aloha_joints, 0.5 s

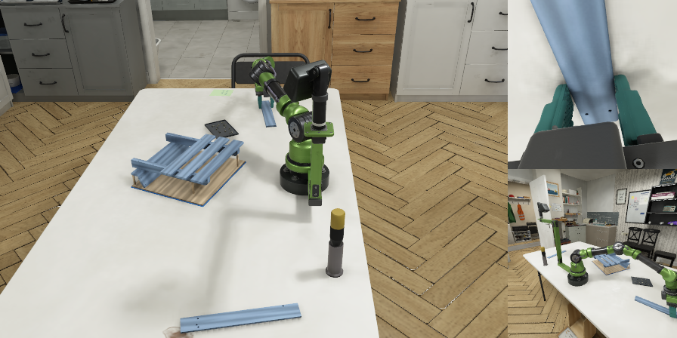R joints 54 71 -49 53 34 67 147, 168 -616 17, 4 -27 -96, 99 16 0, 44. Camera 27 1501 971, 8 -85 -52, -100 -8 -3
[0.949, 1.234, -0.852, 0.930, 0.592, 1.166, 2.563, 0.47]

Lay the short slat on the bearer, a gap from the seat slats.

[0.943, 1.206, -0.844, 0.948, 0.581, 1.174, 2.519, 0.35]
